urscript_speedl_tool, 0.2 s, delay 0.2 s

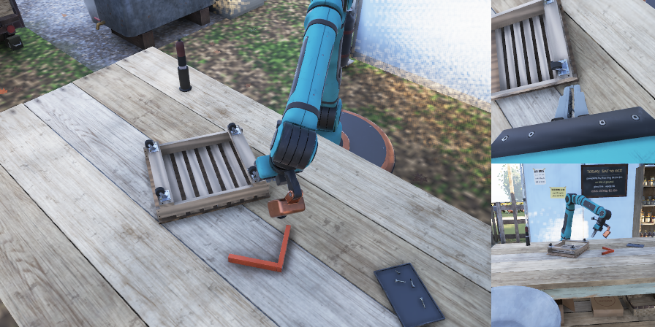R 55 774 786, -16 87 47, 96 2 29, 6. Base. Camera 889, -1 68 73, 100 1 0

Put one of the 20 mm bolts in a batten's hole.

speedl(in_tool([-0.006, 0.000, 0.038, 0.00, 0.00, 0.00]), a=5)
rq_move(247)
set_base([0.000, 0.000, 0.00])
